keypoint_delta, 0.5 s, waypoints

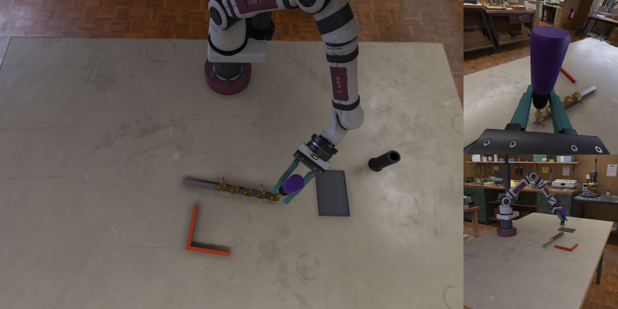R 137 627 91, -56 50 -66, -76 -1 64, 29. Camera 781, 1 95 30, 100 -1 0

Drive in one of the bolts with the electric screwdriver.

R500502500477500519522501481
